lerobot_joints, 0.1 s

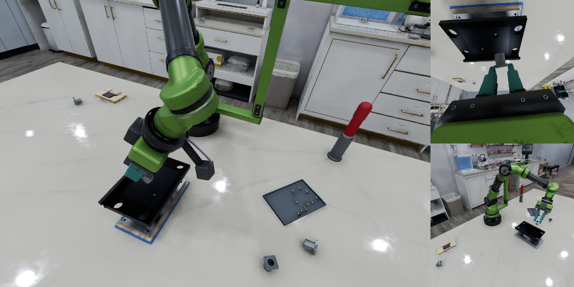R joints 1 28 33 94 -74 102 94, 403 67 182, 1 -53 -85, 99 13 -7, 26. Camera 607 294 500, -70 -25 -67, -38 92 6
{"j1.pos": 0.5, "j2.pos": 27.5, "j3.pos": 33.4, "j4.pos": 93.8, "j5.pos": -73.9, "j6.pos": 101.7, "j7.pos": 94.4, "grip.pos": 27}

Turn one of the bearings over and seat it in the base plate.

{"j1.pos": -2.7, "j2.pos": 32.5, "j3.pos": 29.3, "j4.pos": 90.9, "j5.pos": -83.7, "j6.pos": 106.6, "j7.pos": 97.0, "grip.pos": 0}
